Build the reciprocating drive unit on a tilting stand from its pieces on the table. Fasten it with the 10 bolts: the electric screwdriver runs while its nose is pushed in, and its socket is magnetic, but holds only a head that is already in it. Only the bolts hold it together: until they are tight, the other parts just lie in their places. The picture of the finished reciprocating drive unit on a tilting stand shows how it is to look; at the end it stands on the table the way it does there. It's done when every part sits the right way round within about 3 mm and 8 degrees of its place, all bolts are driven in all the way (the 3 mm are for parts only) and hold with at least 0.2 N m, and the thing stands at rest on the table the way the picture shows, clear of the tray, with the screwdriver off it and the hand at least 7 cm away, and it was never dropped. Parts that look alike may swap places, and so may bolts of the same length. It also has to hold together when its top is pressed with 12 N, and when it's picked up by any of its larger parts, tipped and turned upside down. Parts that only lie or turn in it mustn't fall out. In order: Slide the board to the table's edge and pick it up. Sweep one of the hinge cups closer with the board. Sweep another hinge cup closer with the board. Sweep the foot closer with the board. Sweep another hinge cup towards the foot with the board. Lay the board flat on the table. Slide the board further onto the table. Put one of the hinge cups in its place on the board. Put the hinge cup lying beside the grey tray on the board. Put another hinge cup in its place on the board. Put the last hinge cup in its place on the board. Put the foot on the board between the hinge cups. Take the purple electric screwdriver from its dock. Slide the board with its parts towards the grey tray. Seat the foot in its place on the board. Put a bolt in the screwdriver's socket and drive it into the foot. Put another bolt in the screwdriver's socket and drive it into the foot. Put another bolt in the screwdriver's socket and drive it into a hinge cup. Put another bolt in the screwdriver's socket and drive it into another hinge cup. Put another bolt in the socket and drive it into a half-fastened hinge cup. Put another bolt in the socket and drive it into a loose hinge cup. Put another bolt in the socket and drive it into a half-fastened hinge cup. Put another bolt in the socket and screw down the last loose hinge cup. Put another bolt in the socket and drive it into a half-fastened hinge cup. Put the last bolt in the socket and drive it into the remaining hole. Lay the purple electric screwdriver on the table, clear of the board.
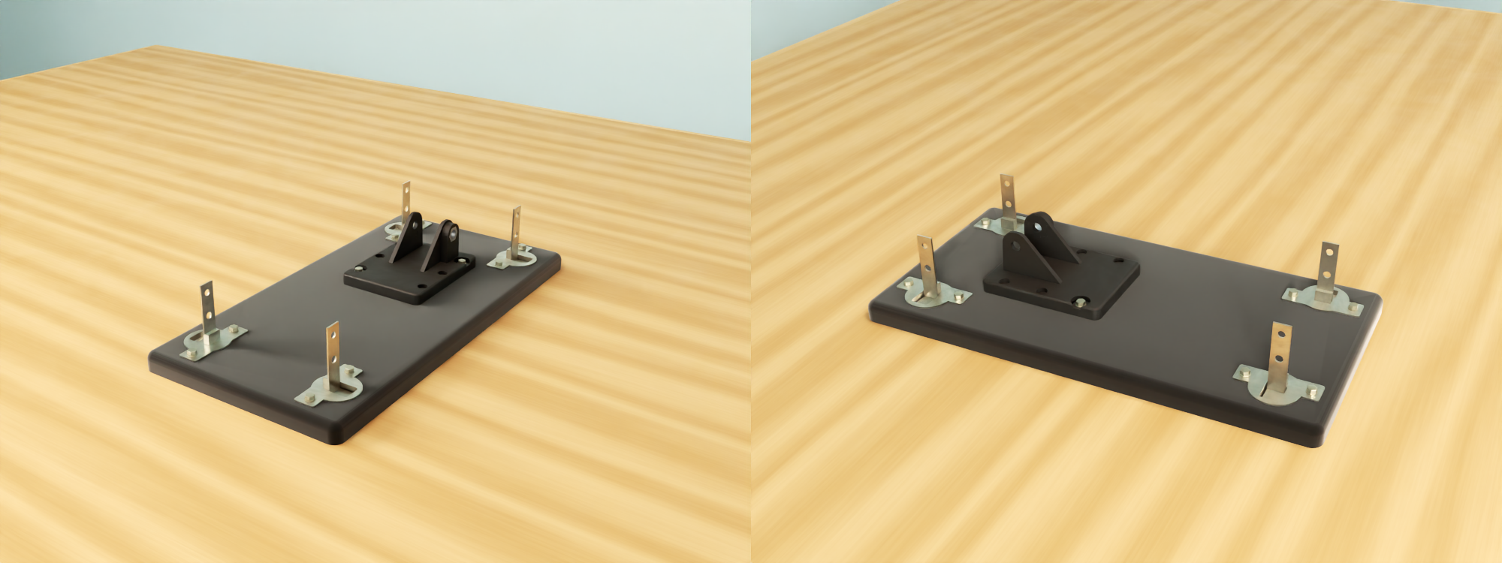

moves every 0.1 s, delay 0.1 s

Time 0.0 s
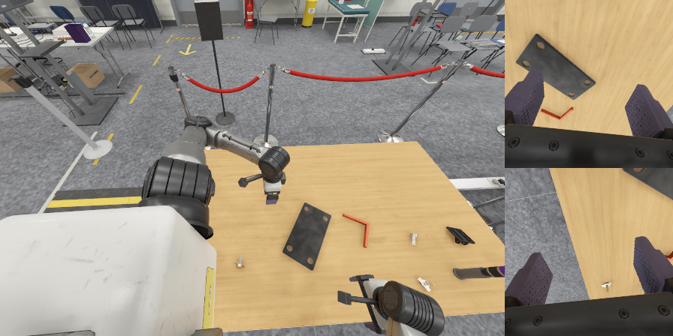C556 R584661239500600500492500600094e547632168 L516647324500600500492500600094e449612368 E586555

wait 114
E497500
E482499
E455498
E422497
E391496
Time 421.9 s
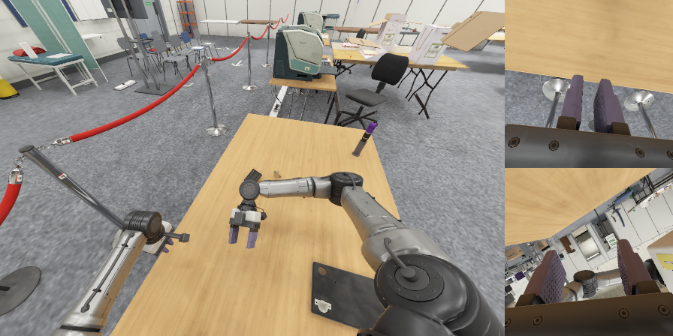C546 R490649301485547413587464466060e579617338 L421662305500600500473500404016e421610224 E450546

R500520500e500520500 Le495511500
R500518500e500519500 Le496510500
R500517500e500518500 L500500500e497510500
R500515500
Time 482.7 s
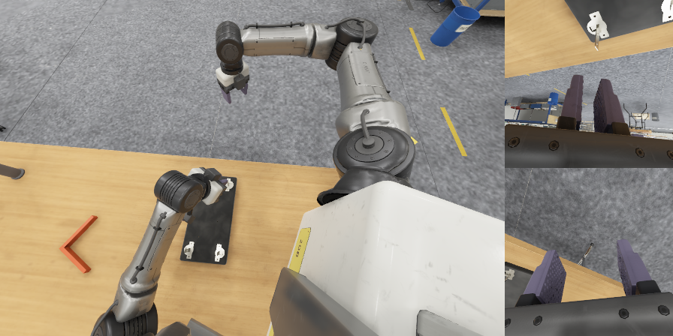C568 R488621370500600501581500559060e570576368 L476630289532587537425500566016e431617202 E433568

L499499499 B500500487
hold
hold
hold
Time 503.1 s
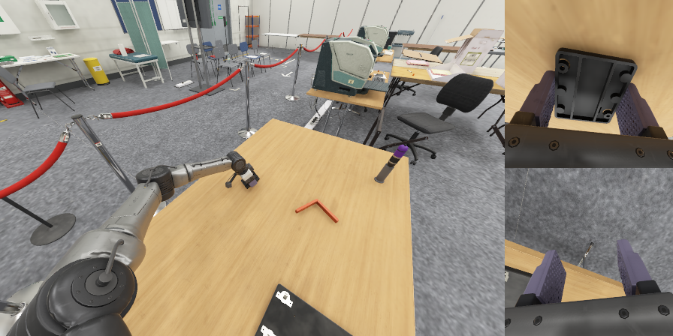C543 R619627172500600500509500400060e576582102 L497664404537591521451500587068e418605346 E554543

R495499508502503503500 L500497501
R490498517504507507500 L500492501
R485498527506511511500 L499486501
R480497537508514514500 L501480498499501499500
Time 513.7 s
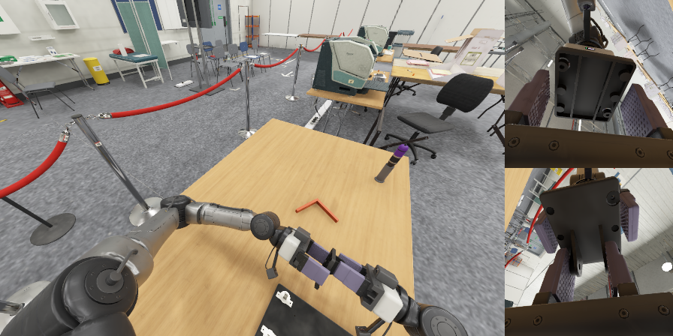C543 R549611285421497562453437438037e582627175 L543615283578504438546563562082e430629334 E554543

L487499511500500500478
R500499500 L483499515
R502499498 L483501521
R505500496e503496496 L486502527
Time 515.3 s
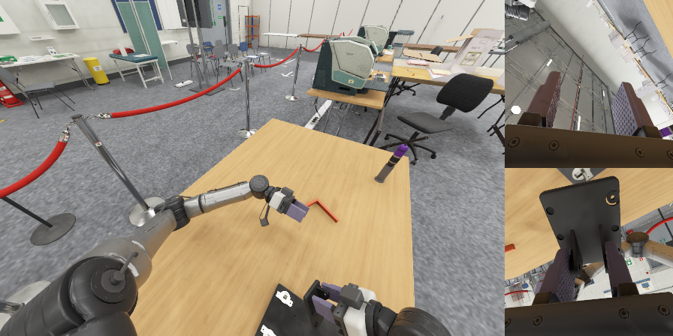C543 R539631271444571543425479437037e595601175 L542622324578504438546563562060e428631333 E554543

R483521486488488473500
R483520485487487474500
R485520486486487475500
R487520488487488477500
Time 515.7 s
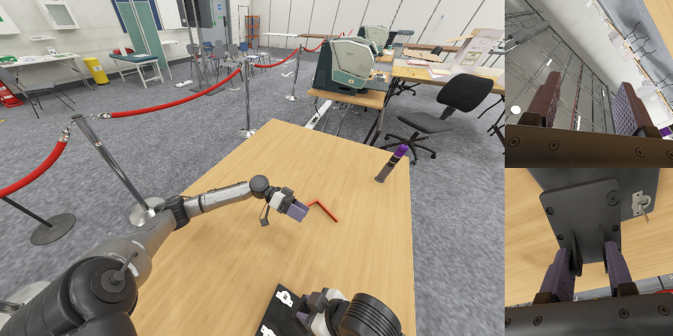C543 R532640265473594520433496426037e594592191 L542621324578504438546563562060e428630333 E554543

R490520491489490482500
R493521493492494488500
R496522495495497494500
R498522498
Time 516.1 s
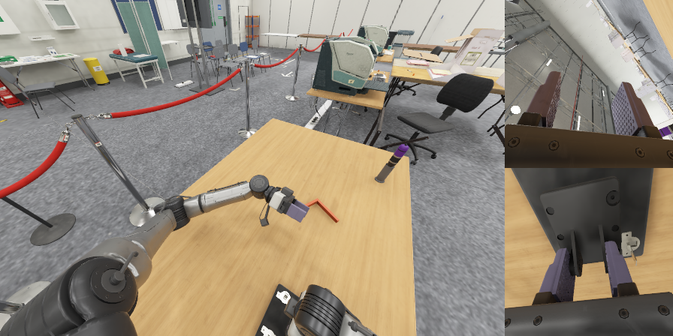C543 R527650261499600501444500417037e587591207 L541621324578504438546563562060e428630333 E554543

R500518499e498507501
R500512500
R500506500
hold
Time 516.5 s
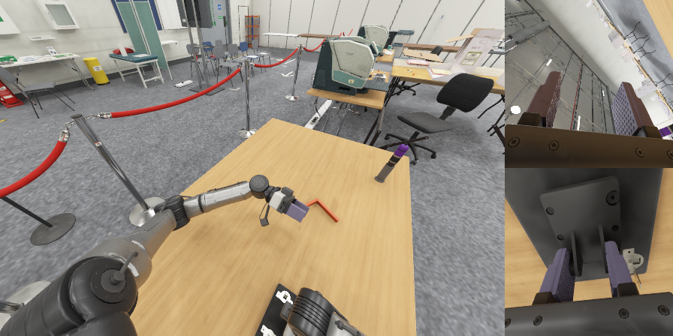C543 R527657260500600500444499417037e587593208 L542621324578504438546563562060e428630333 E554543

hold
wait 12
R500501500
R500503500
R500505500501500499500
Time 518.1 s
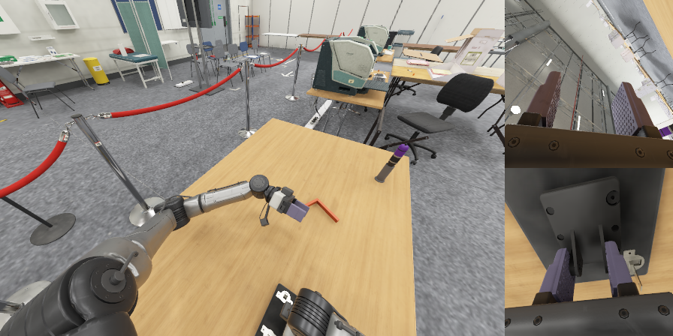C543 R527657260499600500444500417037e587593207 L542621324578504438546563562060e428630333 E554543

R500505500
R499505500
R500504500
R500502500
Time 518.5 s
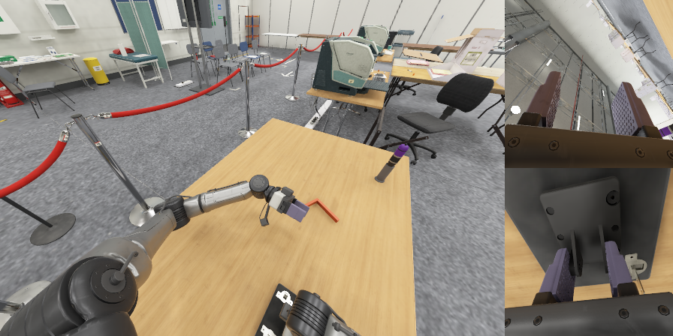C543 R527659260500600501444501417037e586594208 L542621324578504438546563562060e428630333 E554543

hold
R500501500
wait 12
R500501500500500501514
hold
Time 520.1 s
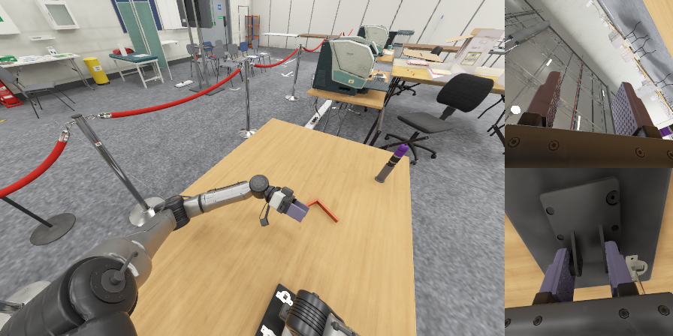C543 R527660260501600500444500417037e586594208 L542621324578504438546563562060e428630333 E554543

hold
hold
hold
hold
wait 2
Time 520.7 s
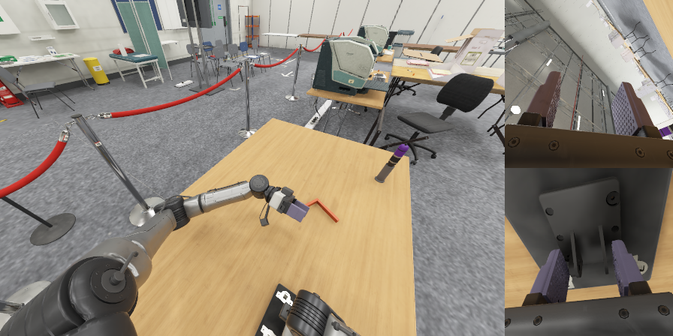C543 R527660260500600500444500417051e586595207 L541621324578504438546563562060e428630333 E554543

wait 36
L500500500500500500534
R500498500 L498498500502500501500
R500496500 L494495500505500503500
R500491500 L487489501511500505500
R500485500500500500504 L481485502517500508500
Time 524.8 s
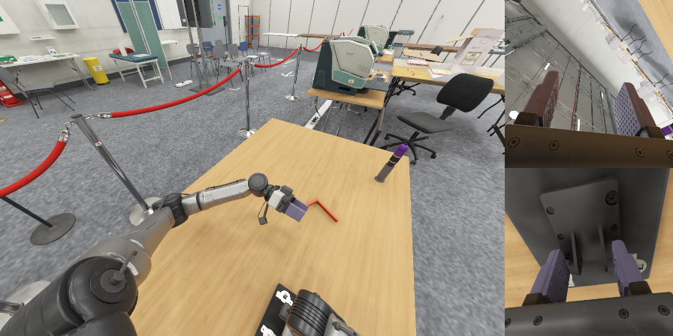C543 R527658260500600500444500417051e586594208 L539619324578513439544559568073e424625336 E554543

R504480501501500499500 L476479502522500511500
R509478501502501499500 L473475501526501512500
R519483500502503499500 L471474501528502513500
R530491500503504499500 L470474501527503514500e485450514
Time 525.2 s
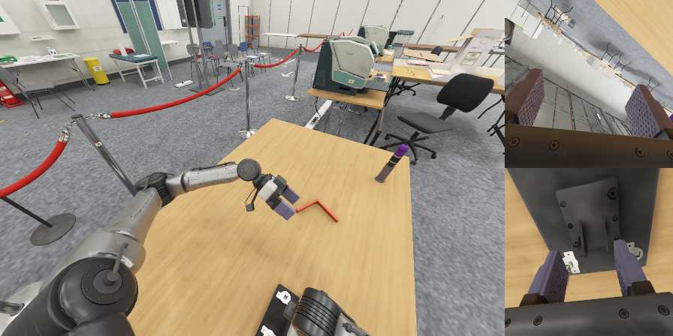C543 R531650260501600502442503418055e589588204 L527608325572547449536537586094e415604345 E554543

R538499499505505498497 L470473501526505515500
R544505498506506497500 L471474502526506516500
R547507496506507497500 L473476502523506515500
R549507493505507496500 L477479501519506513500
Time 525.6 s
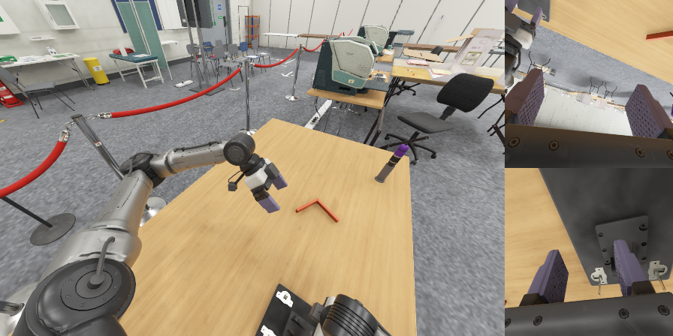C543 R546650260505599509437510423052e594587195 L516598326558574466537513592094e413592348 E554543

R550506490505506495500e510495465 L483484501514505510500
R550506488505506495500 L489489501509503507500
R549506484504506494500 L494495500505502504500
R547506481503506493500
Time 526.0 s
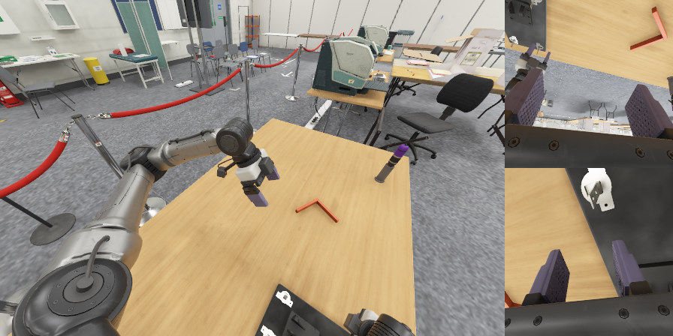C543 R568653255513598515431520431052e598586179 L509592327546586479541500591094e415586350 E554543

R546504479502506493500
R546504476501506493500e503494467
R549504470501505493500 L502500499
R550505466500504492500
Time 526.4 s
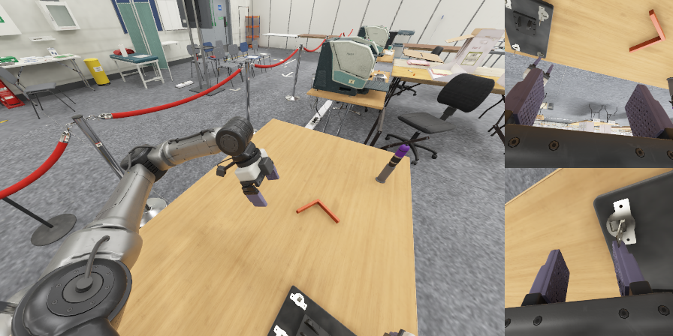C543 R589654244524596517427529438052e600584161 L509592327545587479542500591094e416586350 E554543

R549506464500504491500
R546506463499504491500e497496466
R544507461499504491500
R542507459499504491500
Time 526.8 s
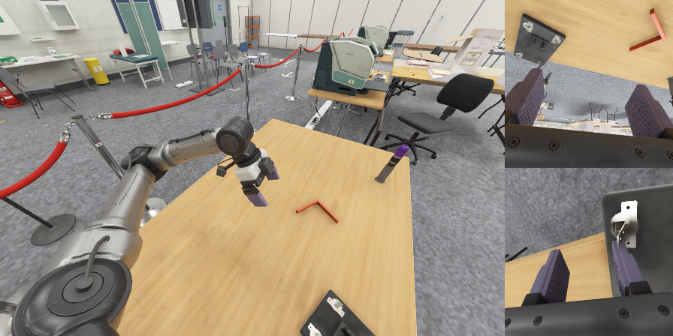C543 R608656229536592515427537443052e598582146 L509592327545587479542500591094e416586350 E554543

R539503459498504491500
R537499460497504492500
R536498459497503492500e492493472
R535498456497503492500 Le499501500
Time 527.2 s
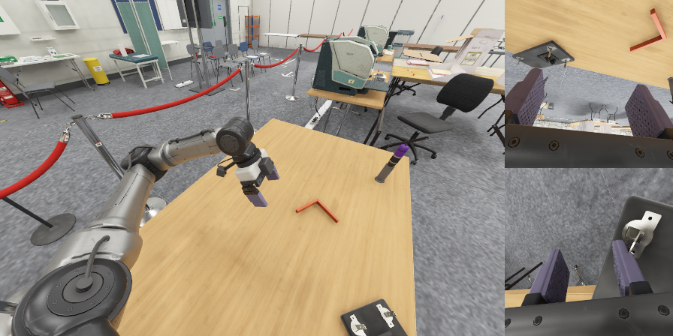C543 R622656214546589509428543446052e596582136 L509592327545587479542500591094e416586350 E554543

R531497455496503492500
R527497455495503492500
R526494456495503492500
R524494456495503493500e488494475
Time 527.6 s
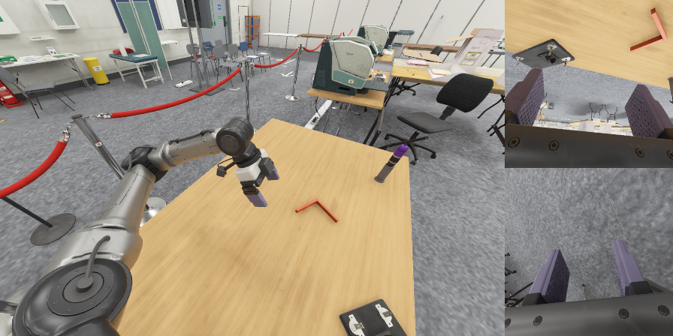C543 R634655194556583502431548446052e591580124 L509592327545587479542500591094e416587350 E554543

R522492454495504493500 L500500500
R521491453494504493500
R519490451493503493500
R517489450493503493500
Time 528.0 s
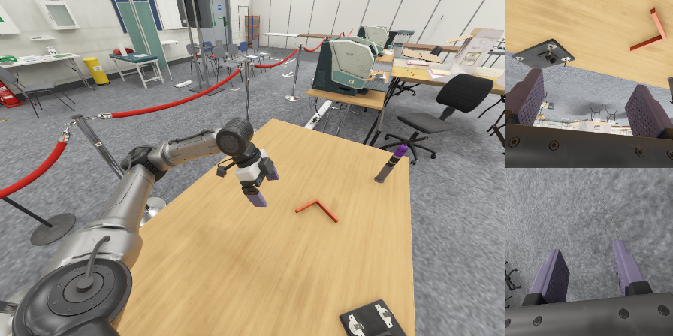C543 R645651171565576491434550445052e583578110 L509592327545587479542500591094e416587350 E554543

R516488449493503493500
R515487450493503493500
R513486451492503494500
R511486451492503494500
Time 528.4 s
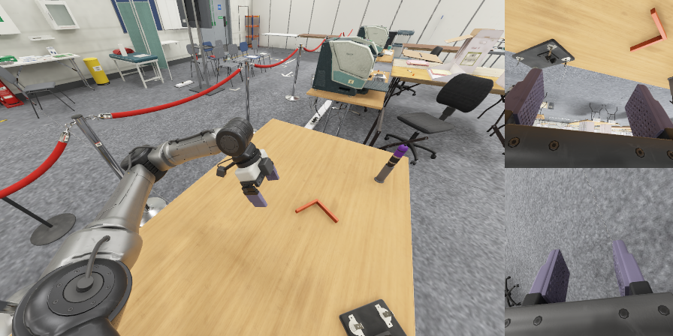C543 R650646152571568481436551442052e576577102 L509592327545587479542500591094e416587350 E554543

R509484450492502494500
R506482450491502495500
R505481450491503495500
R505481452491503495500
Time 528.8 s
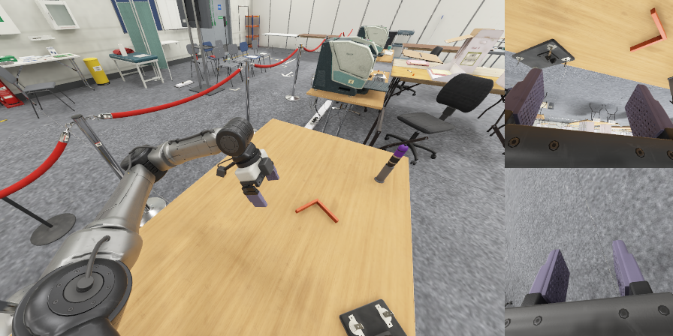C543 R653639130575560470437548438052e567576093 L509592327545587479542500591094e416587350 E554543

R503480453490503495500e477502482
R499479453490502495500 Le500501500
R496477452490502496500e473502482
R495476451490503496500 Le498497500
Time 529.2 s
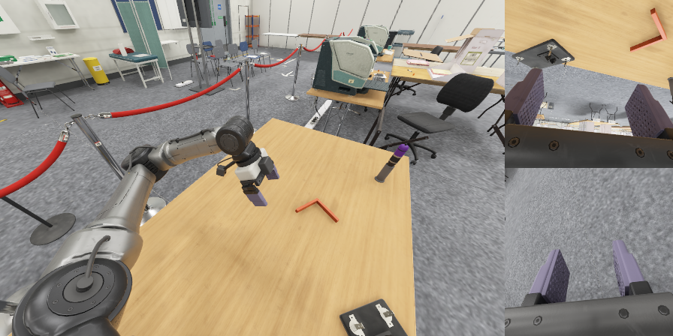C543 R653627107577548458438542433052e554574083 L509591327546587479542500591094e416587350 E554543

R494476452489503496500e473504485
R493474453489503496500 Le498496499
R492474454489503497500e474502488
R492471455489503497500
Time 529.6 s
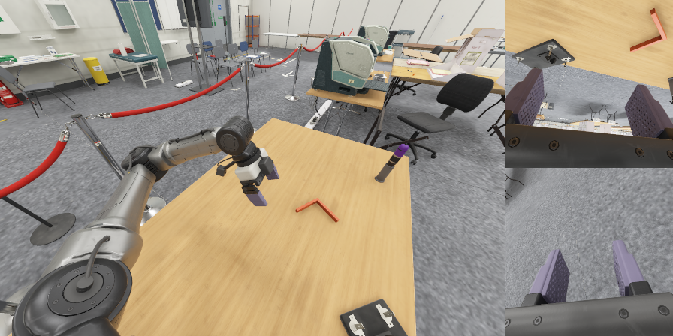C543 R650616086577536448437533430052e543574078 L509591327546587479542500591094e416586350 E554543

R489472457489503498500
R488470458488503498500
R486470459488503498500e476498492
R484469459488503498500
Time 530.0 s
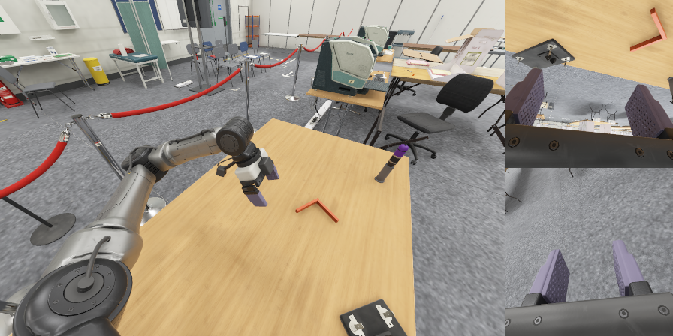C543 R645606070576526440435524428052e535574075 L509592327546587479542500591094e416587350 E554543

R483468461488503498500
R482467463488503499500
R481465465488503499500e477495495
R480465465488504499500
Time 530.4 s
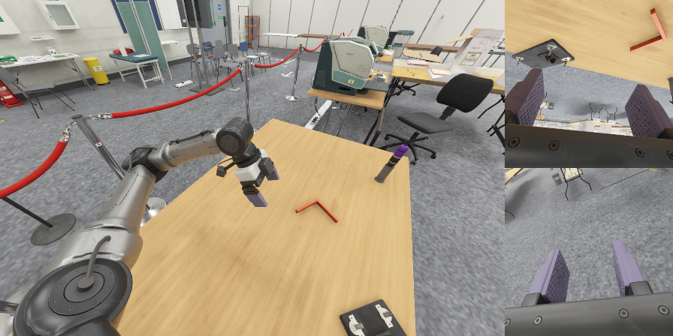C543 R637592053573514434432512427052e525572072 L509592327545587479542500591094e416587350 E554543

R481468468489504499500
R483473473490503499500
R488480481493502500500
R492487488496501500500
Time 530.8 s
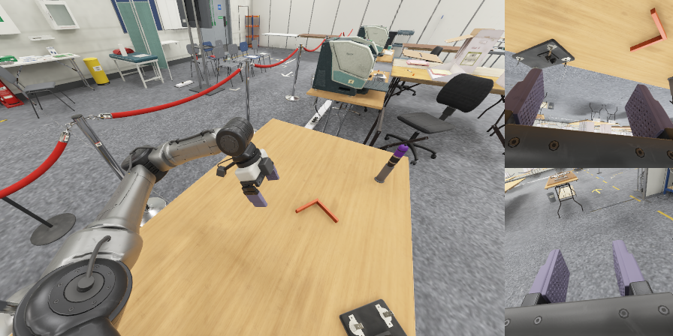C543 R629578040570502429429500430052e515568071 L509592327545587479542500591094e416587350 E554543

R497494494498500500500
hold
hold
hold
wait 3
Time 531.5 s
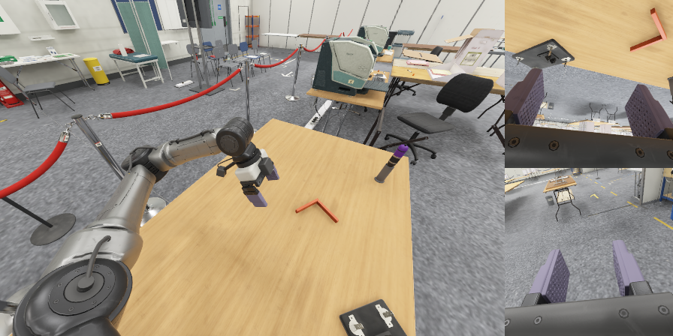C543 R628576038570501429429499430052e514567071 L509592327545587479542500591094e416587350 E554543

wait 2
B502494500
B506484500
B511471500
B515460500
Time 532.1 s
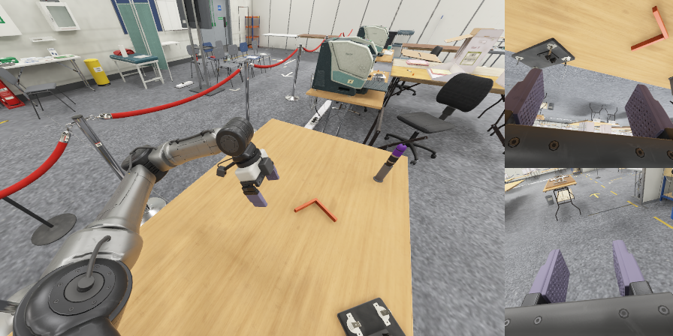C543 R635581043571501429429499429052e521571074 L513596331546587480541500591094e420591352 E554543

R503497498 B519451500
B521445500
B522442500
B522441500
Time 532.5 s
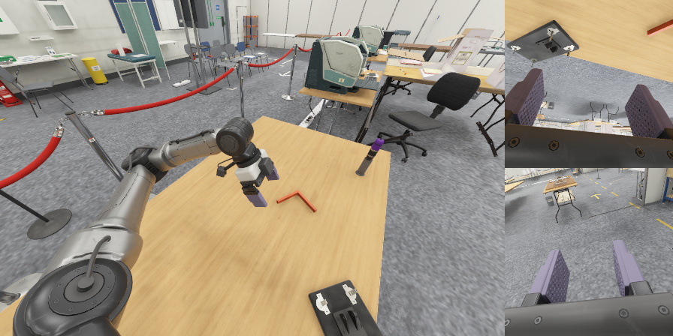C543 R636580039571501430430499429052e518570071 L512595326546587480540500592094e416590349 E554543

B521443500
B520449500
B517457500
B513466500
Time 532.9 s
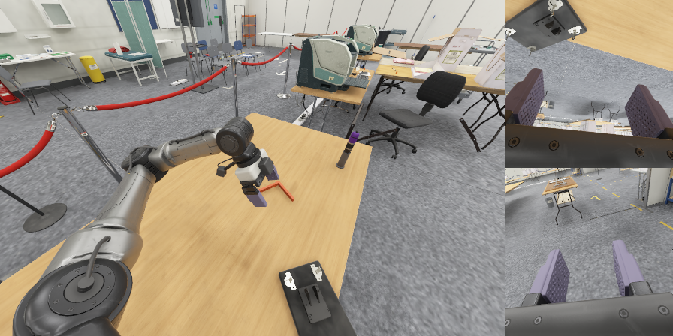C543 R636576040571500429429499429052e519568073 L512593327546587480540500591094e416587350 E554543

B508477500
B503490500
B501499502
B500501507
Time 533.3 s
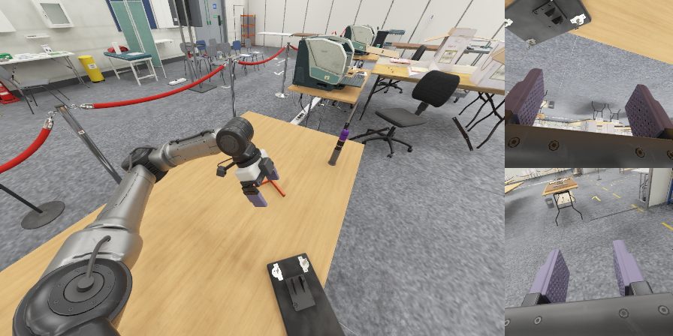C543 R634577039571500429429499429052e519569071 L511594326546587480541500591094e417589349 E554543

B500501514
B500500521
B500499527
B500499532
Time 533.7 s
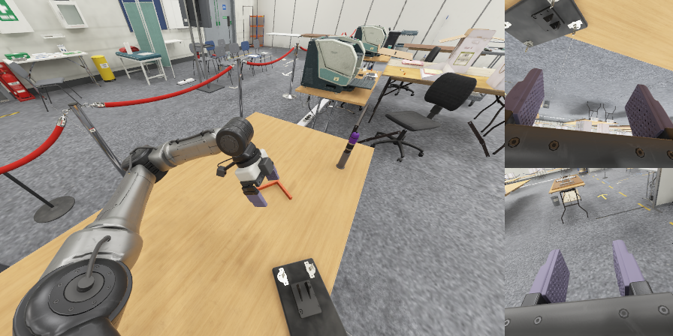C543 R638576044573501431431499427052e523567071 L507592327546587481538500593094e413587346 E554543

B500500538
B500500544
B500500549
B500500554
